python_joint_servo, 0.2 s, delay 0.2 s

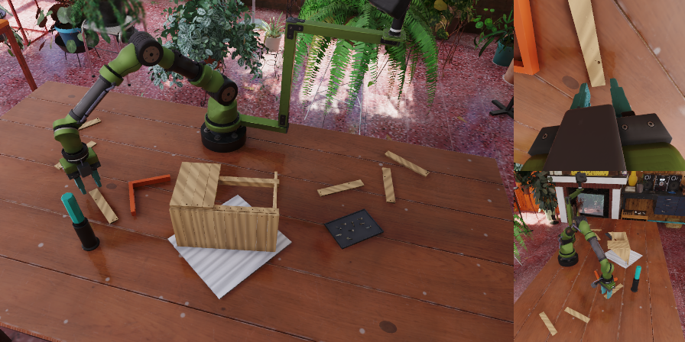R joints 37 44 -3 85 -14 61 -112, 382 -313 35, 0 1 -100, 81 -59 -1, 38. Camera 1028 377 887, -70 -17 -70, -25 97 2
arm.servo_j([0.653, 0.760, -0.053, 1.476, -0.242, 1.068, -1.956])
arm.gripper.move(0.038)

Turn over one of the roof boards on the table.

arm.servo_j([0.675, 0.792, -0.048, 1.493, -0.224, 1.007, -1.957])
